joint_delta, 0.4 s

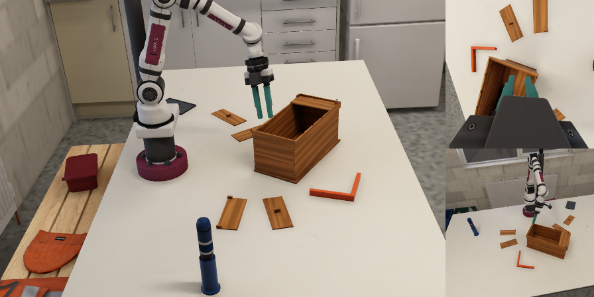R joints -4 10 117 -37 58 112, 351 -45 207, 12 -28 -95, -93 31 -20, 22. Camera 363 -1603 975, -8 87 -49, 100 5 -8

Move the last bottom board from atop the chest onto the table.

R397578356558582541500
